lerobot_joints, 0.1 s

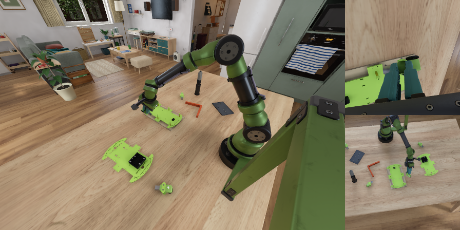R joints -15 31 10 97 -43 39 114, 509 156 111, 45 -6 -89, 88 23 42, 13. Camera 37 439 553, 50 -54 -67, -73 -68 0
{"j1.pos": -14.9, "j2.pos": 30.6, "j3.pos": 9.6, "j4.pos": 96.6, "j5.pos": -42.9, "j6.pos": 39.3, "j7.pos": 113.7, "grip.pos": 14}

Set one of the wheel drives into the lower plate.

{"j1.pos": 4.2, "j2.pos": 31.0, "j3.pos": 21.4, "j4.pos": 92.6, "j5.pos": -25.7, "j6.pos": 44.0, "j7.pos": 92.4, "grip.pos": 0}
